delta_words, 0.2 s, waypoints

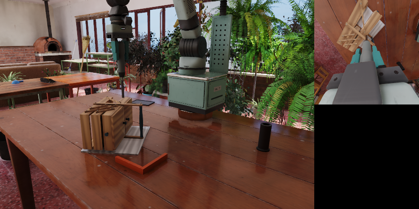R -148 55 927, 0 100 0, 74 0 67, 35. Camera 1165, 0 27 96, 100 1 0

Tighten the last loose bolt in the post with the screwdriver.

R right 28 up 4 near 14 cw 1 close 35
